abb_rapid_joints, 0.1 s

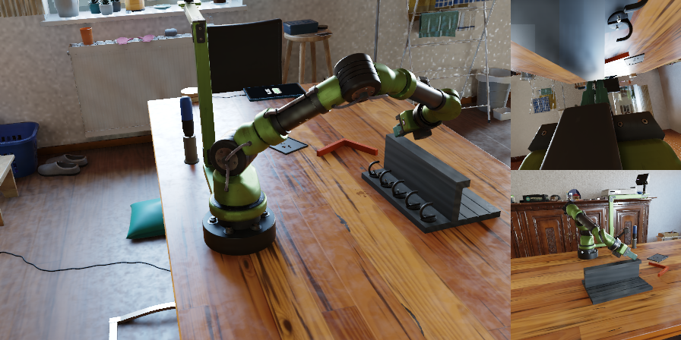R joints 34 53 52 85 0 68 60, 475 161 903, -7 81 -59, -100 -9 0, 6. Camera -171 -1057 1447, 18 88 -44, 97 -22 -4
MoveAbsJ [34.3,52.7,51.9,85.4,-0.3,67.9,60.1], vmax, fine, tool0;
g_MoveTo 6.0;

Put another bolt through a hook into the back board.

MoveAbsJ [34.4,48.2,51.3,85.9,-2.7,69.4,61.8], vmax, fine, tool0;
g_MoveTo 0.0;
